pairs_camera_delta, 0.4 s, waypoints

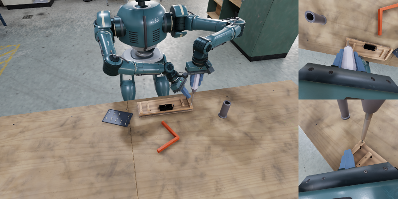R 226 -21 1103, 62 72 30, -43 64 -64, 0. L 233 -82 960, 2 72 70, -99 12 -9, 29. Base. Camera 819, -2 -71 -70

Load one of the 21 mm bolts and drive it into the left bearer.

R: position x=+0 y=+3 z=+3 rotation rx=-0.2 ry=-0.6 rz=+0.1 | L: position x=+0 y=+4 z=+4 rotation rx=+0.1 ry=-0.1 rz=+0.1 grip=-29 | base forward=+0 left=+0 turn_left=+0.0
